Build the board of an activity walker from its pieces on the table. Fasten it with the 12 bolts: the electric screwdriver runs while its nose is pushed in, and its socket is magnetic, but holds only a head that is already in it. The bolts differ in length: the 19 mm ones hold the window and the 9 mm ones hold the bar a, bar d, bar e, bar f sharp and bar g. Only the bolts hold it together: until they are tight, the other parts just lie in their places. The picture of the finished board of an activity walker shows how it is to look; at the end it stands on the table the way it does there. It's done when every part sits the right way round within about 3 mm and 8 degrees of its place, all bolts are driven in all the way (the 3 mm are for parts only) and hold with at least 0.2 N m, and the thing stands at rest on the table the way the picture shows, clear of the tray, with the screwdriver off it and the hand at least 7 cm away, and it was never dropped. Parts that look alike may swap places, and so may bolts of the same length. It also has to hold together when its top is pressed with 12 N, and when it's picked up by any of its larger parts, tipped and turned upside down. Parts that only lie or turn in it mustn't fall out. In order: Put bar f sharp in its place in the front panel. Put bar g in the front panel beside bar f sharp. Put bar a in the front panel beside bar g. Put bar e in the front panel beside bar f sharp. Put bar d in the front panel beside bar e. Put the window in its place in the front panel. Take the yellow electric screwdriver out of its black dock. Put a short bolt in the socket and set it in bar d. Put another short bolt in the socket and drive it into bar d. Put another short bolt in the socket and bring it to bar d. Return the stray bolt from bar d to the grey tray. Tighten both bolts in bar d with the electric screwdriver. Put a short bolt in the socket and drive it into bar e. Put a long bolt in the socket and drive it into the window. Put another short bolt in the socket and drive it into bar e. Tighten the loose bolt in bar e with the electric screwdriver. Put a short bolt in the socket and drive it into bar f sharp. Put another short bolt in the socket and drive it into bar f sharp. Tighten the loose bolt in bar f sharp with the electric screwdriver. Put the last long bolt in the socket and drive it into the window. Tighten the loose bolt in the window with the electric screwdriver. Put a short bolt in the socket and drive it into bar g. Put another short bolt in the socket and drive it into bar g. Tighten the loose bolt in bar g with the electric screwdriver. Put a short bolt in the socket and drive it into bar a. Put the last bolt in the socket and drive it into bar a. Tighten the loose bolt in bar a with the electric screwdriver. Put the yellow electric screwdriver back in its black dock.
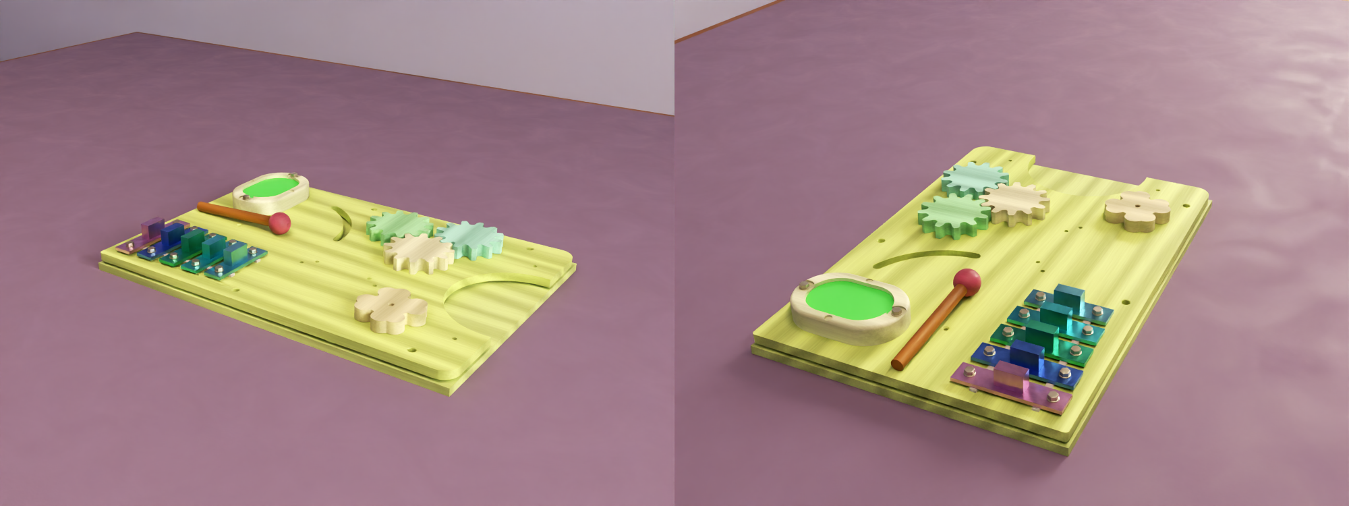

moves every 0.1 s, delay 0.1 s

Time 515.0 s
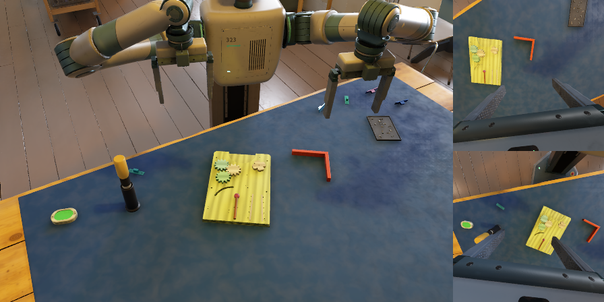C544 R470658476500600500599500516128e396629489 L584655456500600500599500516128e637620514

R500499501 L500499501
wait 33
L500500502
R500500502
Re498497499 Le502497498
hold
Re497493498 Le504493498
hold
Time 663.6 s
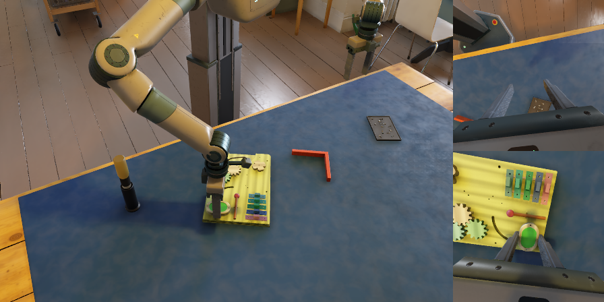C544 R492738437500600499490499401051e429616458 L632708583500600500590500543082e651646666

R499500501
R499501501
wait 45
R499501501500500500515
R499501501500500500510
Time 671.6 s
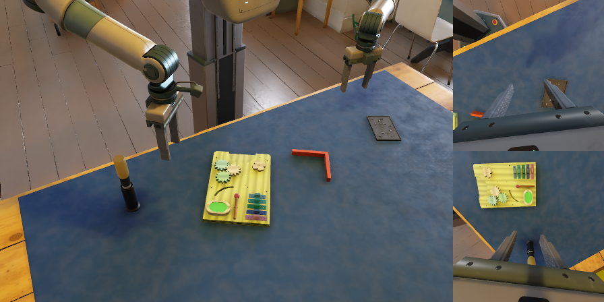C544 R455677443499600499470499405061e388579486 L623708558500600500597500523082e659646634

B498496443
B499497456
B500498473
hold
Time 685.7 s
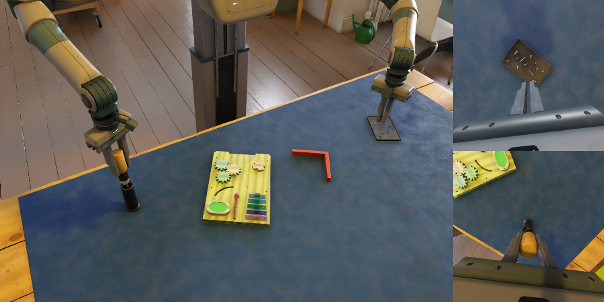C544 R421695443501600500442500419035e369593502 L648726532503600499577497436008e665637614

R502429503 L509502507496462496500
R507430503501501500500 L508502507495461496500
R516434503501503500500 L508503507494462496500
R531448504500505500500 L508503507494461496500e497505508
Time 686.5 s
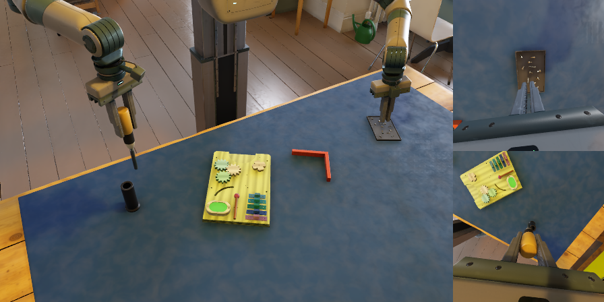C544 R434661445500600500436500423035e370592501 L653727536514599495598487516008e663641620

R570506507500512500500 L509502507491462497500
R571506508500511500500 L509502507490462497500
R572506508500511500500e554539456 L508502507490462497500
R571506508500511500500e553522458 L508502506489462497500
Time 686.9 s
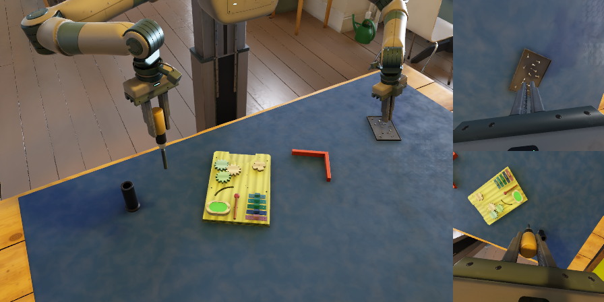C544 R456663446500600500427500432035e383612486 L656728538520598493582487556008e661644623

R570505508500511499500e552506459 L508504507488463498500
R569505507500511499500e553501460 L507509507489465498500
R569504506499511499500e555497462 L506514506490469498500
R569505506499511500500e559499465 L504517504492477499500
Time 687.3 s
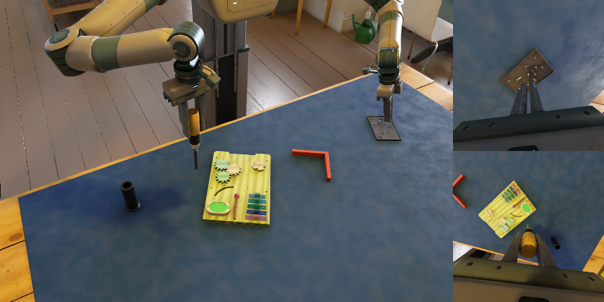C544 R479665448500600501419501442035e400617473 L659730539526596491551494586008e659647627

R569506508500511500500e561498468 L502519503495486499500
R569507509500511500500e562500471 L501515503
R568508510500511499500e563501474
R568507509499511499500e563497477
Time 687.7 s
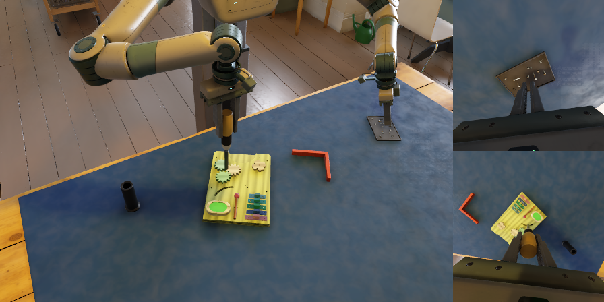C544 R502668450500600501412500452035e419617462 L660736540529595490532500595008e656651628

R567507509499511499500
R564505508499511500500 L499499500
R559506507500510500500e560504491
R548505506500508500500
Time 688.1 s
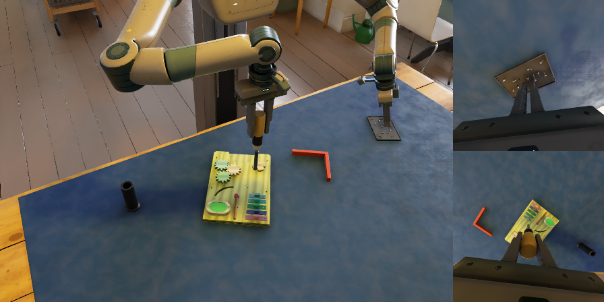C544 R524671453500600500407500464035e440617455 L660737541529595490532500595008e656652628

R535503505500506499500
R521501504
hold
hold
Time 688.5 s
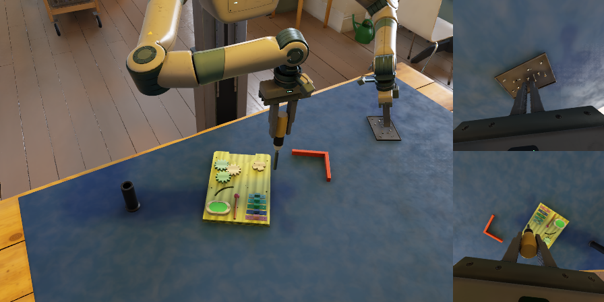C544 R537672454500600500404500471035e453618454 L660737540529595490532500595008e655651628

hold
R499498500500501500500
hold
hold
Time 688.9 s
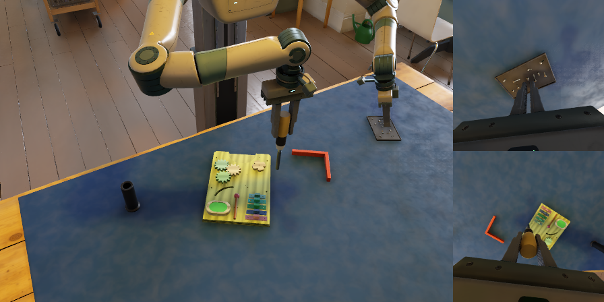C544 R538672454500600500404500472035e454618454 L660737540529595490532500595008e655651628

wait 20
L500500501
L501502501
L501504501
L500505501
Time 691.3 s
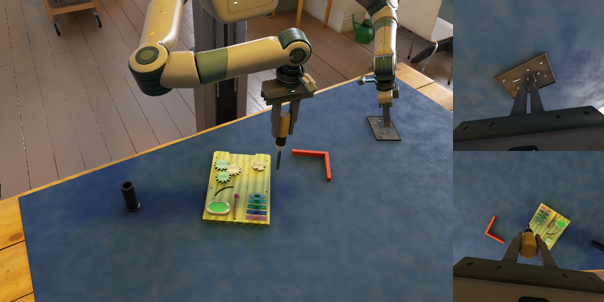C544 R538672454500600500404500472035e454618454 L660737541529595490532500595008e655651628

L499505501
L499504501
L499503501
L500502500
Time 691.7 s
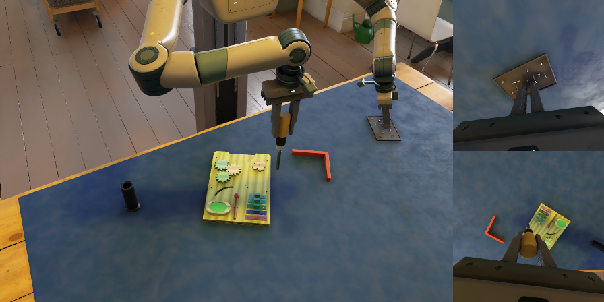C544 R538672454500600500404500472035e454618454 L660739541529595490532500595008e655652628

L500502500
hold
L499501500
L499501500
L499499501
hold
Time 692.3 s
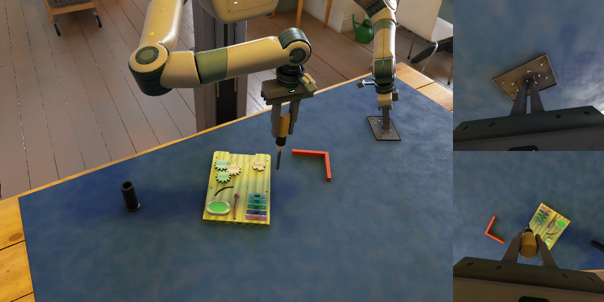C544 R538672454500600500404500472035e454618454 L660740540529595490532500595008e655653628

hold
hold
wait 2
L499499500500500500503
L499499500500500500503
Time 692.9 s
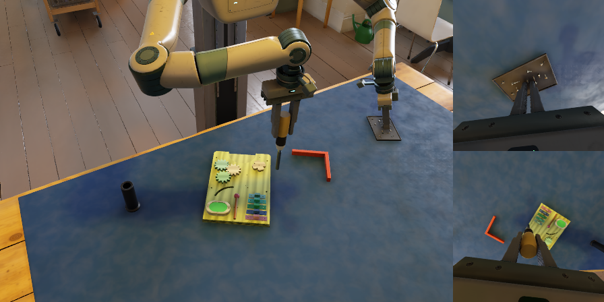C544 R538672454500600500404500472035e454618454 L660740541529595490532500595008e655653628

L499499500500500500495
hold
hold
hold
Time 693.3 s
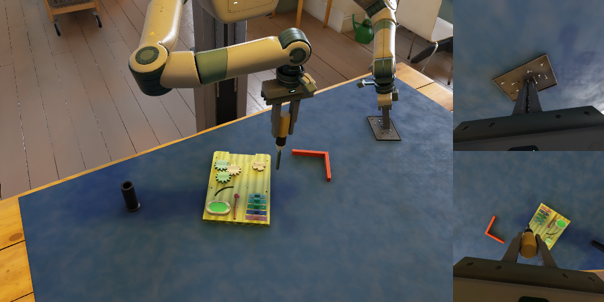C544 R538672454500600500404500472035e454618454 L660740540529595490532500595003e655653628

hold
hold
L499499500500500500495
hold
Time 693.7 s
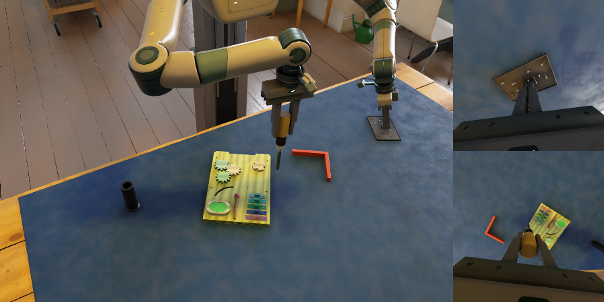C544 R538672454500600500404500472035e454618454 L660740540529595490532500595003e655653628

hold
L500499501
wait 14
R501499502 L499496500
R504499504501500498500 L499490500
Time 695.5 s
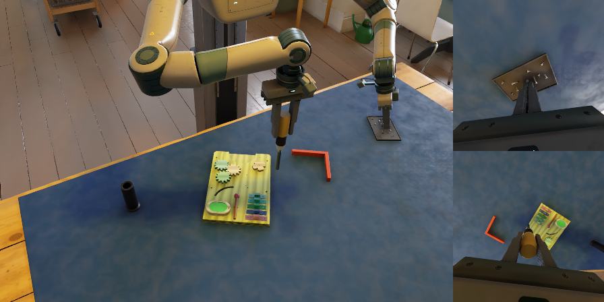C544 R538672454500600500404500472035e454618454 L660740540529595490532500595002e655653628

R510501509503500497500 L494482496498498502500
R517503514504500494500 L484473490496495505500
R525506519506500492500 L469473480493490510500
R532508523507500490500 L454479470491486515500
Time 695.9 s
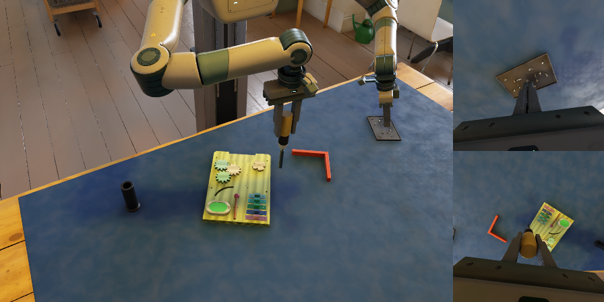C544 R541673456503600503404504472035e455620454 L659736539528595489530502595002e655652628

R536510526509500488500 L443488463489482520500
R538511528509500488500 L438494459489480522500e483526479
R538512528509500488500 L436496458490480524500
R537513528509500488500 L435496457491480524500
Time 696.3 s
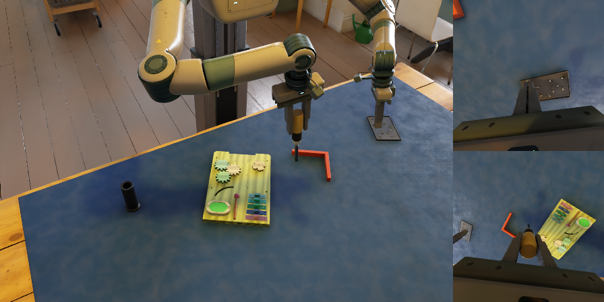C544 R552677464514598512405517473035e459626456 L643731529512598482511517598002e652657624

R534512526508500489500 L435496456492479525500
R529510522506500491500 L436495456494479525500
R521506516504500494500 L437495456495480526500e471529472
R513503510 L438494457496480527500
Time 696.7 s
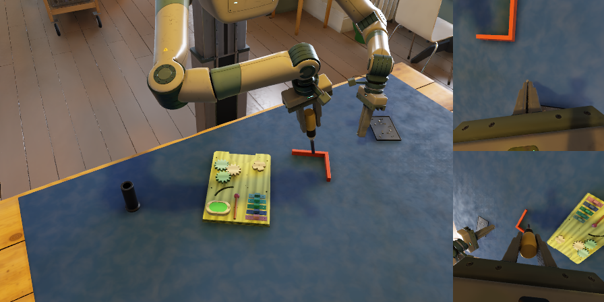C544 R564681472526594520408531475035e463633458 L623730515490596474483524595002e644667616

R506500506 L438493458497481527500
R503499504 L438492458499481527500
R501498503 L440490459500482526500
R501499503 L443491462502484525500
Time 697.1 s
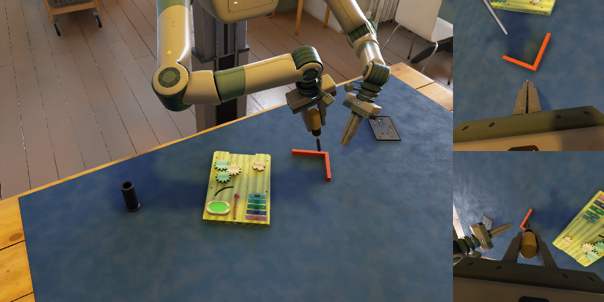C544 R568682474528593522409533476035e465635459 L603728501469589467456518588002e634676607

R501499502 L452491468502487521500
R501499502 L463492476501491515500
R501499502 L476493484500495509500
R501498503 L486495492
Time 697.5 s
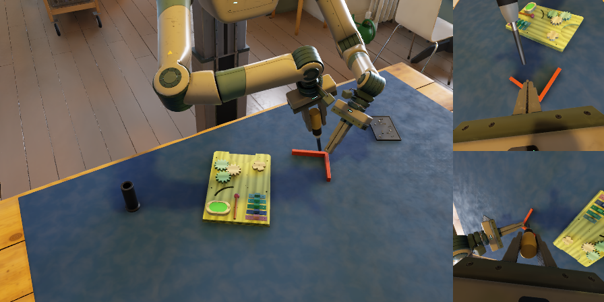C544 R568683475528593522409533476035e466635459 L587726489453580462440502580002e623682599

R501498503
L496498499
L497498499
R500498501 L497498498
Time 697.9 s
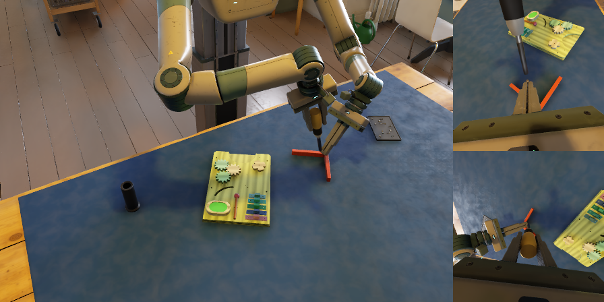C544 R569683475528593522409533476035e466635459 L583725487451578461438500579002e621683598

hold
L498498499
L498498500
L498498500
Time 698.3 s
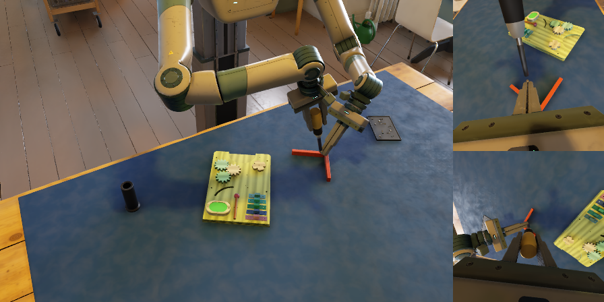C544 R569683475528593522409533476035e466635459 L583724486451578461438500579002e621683597

L498498500
hold
hold
hold
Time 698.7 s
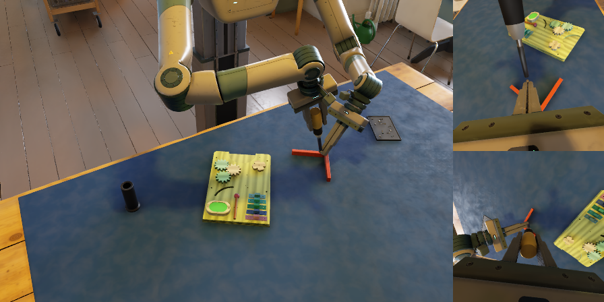C544 R569683475528593522409533476035e466635459 L582724486451578461439500579002e621683596

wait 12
L499496501501499500500
L498493500
L497491500
L497492500e504497494
L497494500
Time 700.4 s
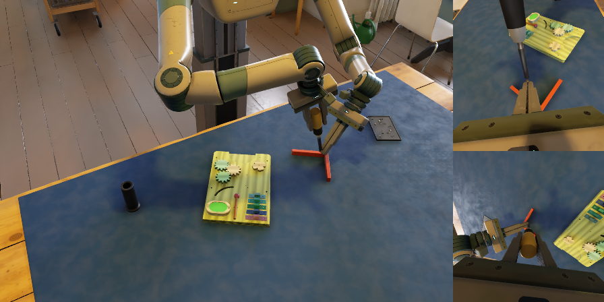C544 R569683475528593522409533476035e466635459 L582723486451578462438500578002e621683596

L498495500
L499495500
hold
L500496501
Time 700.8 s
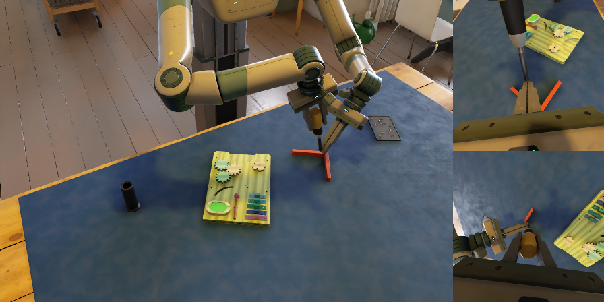C544 R569683475528593522409533476035e466635459 L581721486451578462438499578002e622683595

hold
L499497501
hold
L498497500
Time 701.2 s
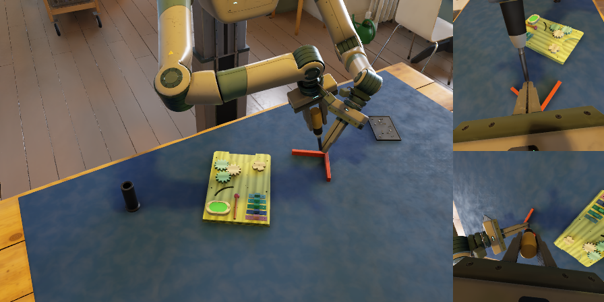C544 R569682475529593522409534476035e466635459 L581721486451579462438500578002e622682595

L499497499
hold
L500497500
hold
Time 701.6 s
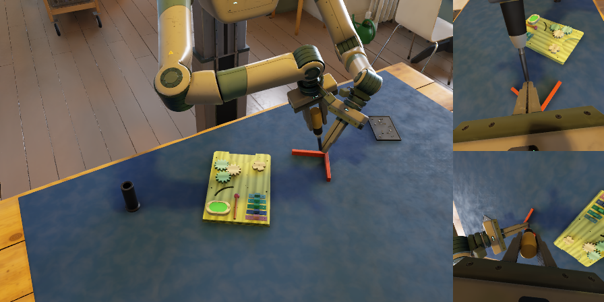C544 R569682475528593522409534476035e466635459 L581720486452579462438500578002e622682595

L499496502
hold
L498497500
R500501501498493498500
R500501501495485496500 L499497500
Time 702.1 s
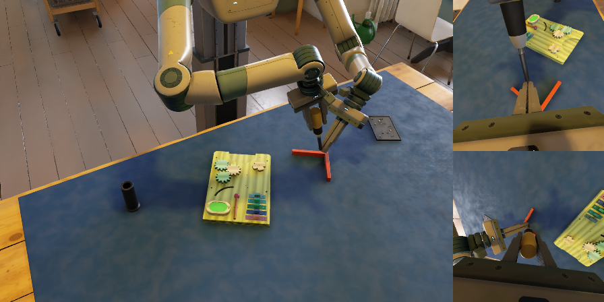C544 R569682475529593523409534476035e466635459 L581720486452579462438500578002e622682595

R500500502493478494500 L500497501
R499500502492474493500
R499500502491473493500
R499501501491472493500
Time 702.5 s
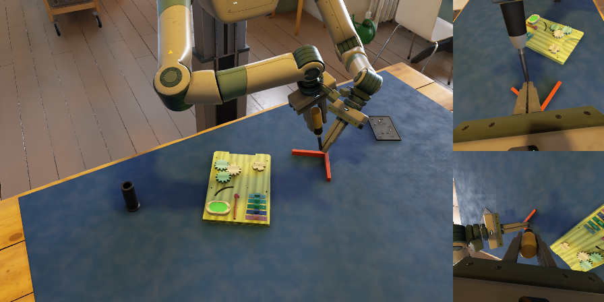C544 R569682475529593523418536456035e466634459 L581720486452579462438500578002e622682595

R499501501491472493500 L499497501
R499501501491472493500
R499501501491472493500
R499501501491472493500 L500497500
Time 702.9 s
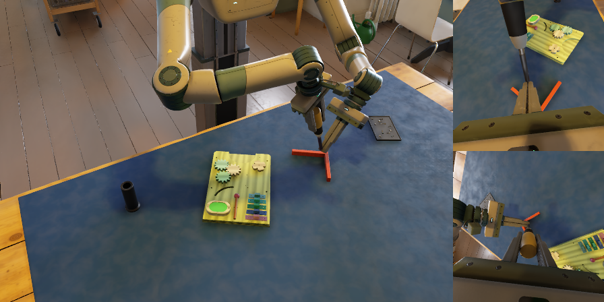C544 R569682475529593523438537431035e465633459 L581720486452579462438500578002e622682595

R499501501491472493500
R499501501491472493500 L500497501
R499500501491472494500 L499498501
R499500501491472494500 L498498502
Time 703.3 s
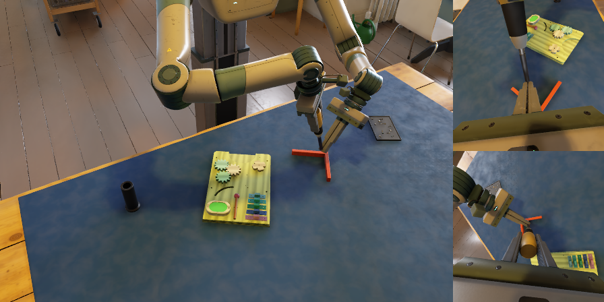C544 R569682475530593523466533412035e465632458 L581720486452579462438499578002e622682595

R499500501491472494500 L499498501
R499500501492473494500
R499500501493480495500
R499500501496488497500
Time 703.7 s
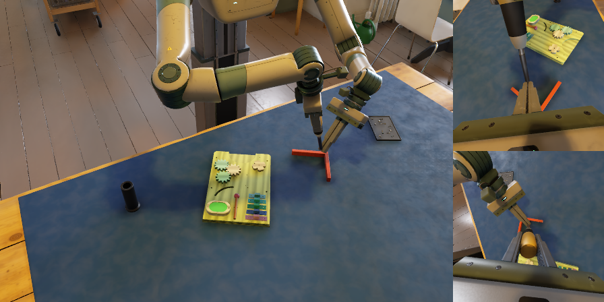C544 R569682475529593524497526403035e465631458 L581720486452579462438500578002e622682595

hold
hold
hold
hold
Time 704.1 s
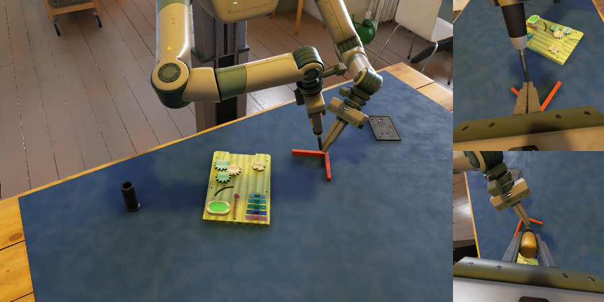C544 R569682475529593523507522403035e465631458 L581720486451579462438500578001e622682595

hold
hold
hold
hold
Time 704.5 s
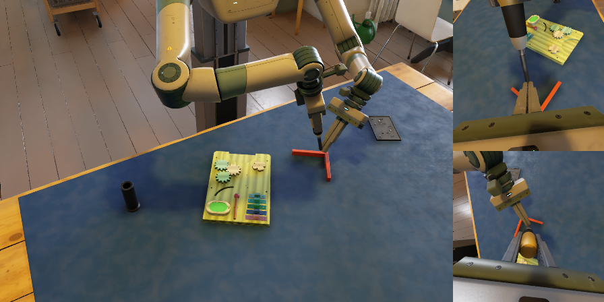C544 R569682475529593524507522403035e465631458 L581720486451579462438500578001e622682595

hold
hold
hold
hold
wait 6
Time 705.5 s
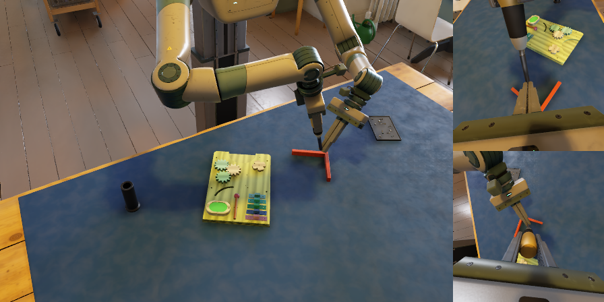C544 R569682475529593523507522403035e465631458 L581720486451578462438500578001e622682595

hold
hold
hold
L500500501500500500514
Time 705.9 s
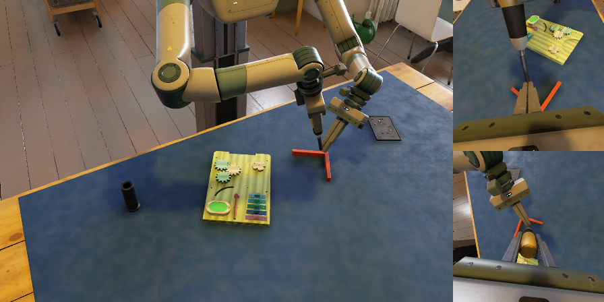C544 R569682475529593523507522403035e465631458 L581720486451578462438500578001e622682595

L500500501500500500508
hold
hold
L500498501
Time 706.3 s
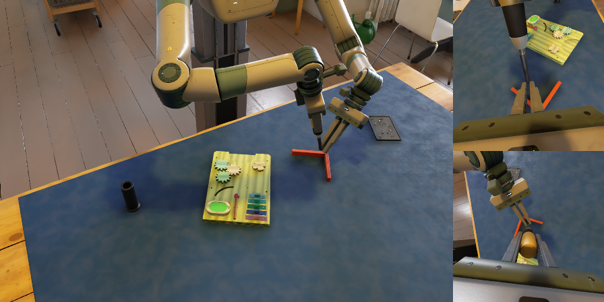C544 R569682475529593523507522403035e465631458 L581720486451578462438499578009e622682595

L504496504
R498497500 L512494510501501498500
R496495498 L526495518502501495500
R490493493499500501500 L541498525504503490500
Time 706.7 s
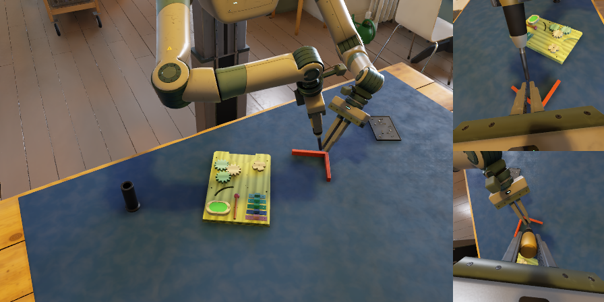C544 R569682475529593523507522403035e465631458 L583719487452579462438500579009e623682596

R481495485498500503500 L555504530506504485500
R472498476496500504500 L564508533508506481500
R463502469495500505500 L568511535509506479500
R457504465495500506500 L570511536510507479500
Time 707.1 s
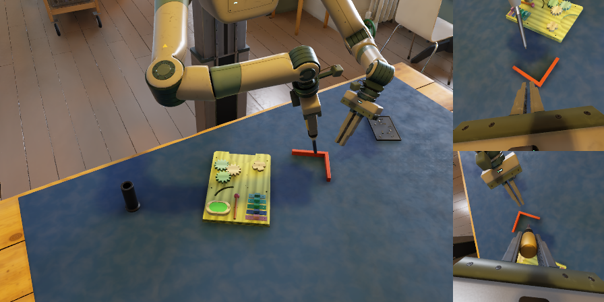C544 R563682470526594521507520402035e462629457 L601721496464588470442504581009e632677600

R454505463495500507500 L570510536510507479500
R454505462494500507500 L570509537511507479500e529474507
R454506462494500507500 L571508537512507479500
R455506463494500507500 L571507538512508479500
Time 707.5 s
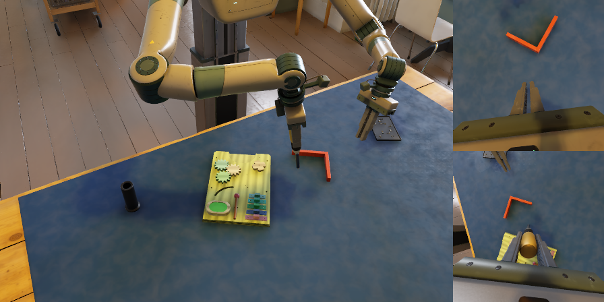C544 R549684458519597515506514401035e453626456 L624724507484597482450508586009e641669604

R455506463494500507500 L570507537513508479500
R454506462494500507500 L570507536513508480500
R454506461494500507500 L568508535513507481500
R455507462494500507500 L564510533512507482500e513483502
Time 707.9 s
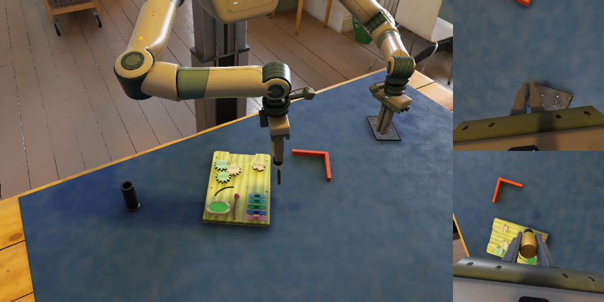C544 R534686446512599509505508400035e444623456 L646727519505600496460506591009e649662606

R456507463494500507500 L554516528511506485500
R459509465495500506500 L541520521508504488500
R465512471495500505500 L524521512505502493500
R473516478496500504500 L511518507
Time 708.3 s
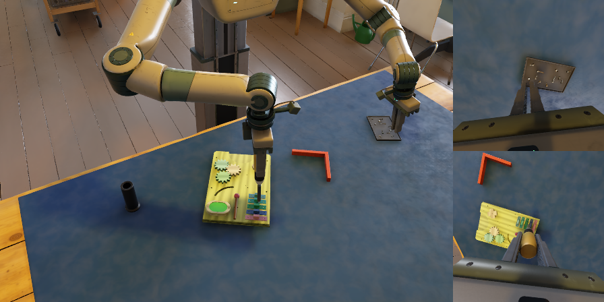C544 R521689433504600503504503400035e437620457 L664733527521598506466501594009e652657608

R483516487 L503512503
R492513494
R497508499
R499504501
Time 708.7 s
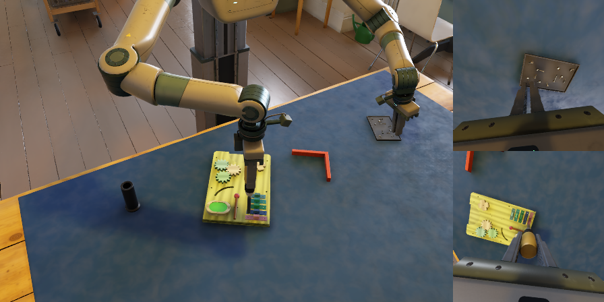C544 R515695429501600500504500400035e434621458 L665737528523597508466500594009e651658607

hold
hold
hold
hold
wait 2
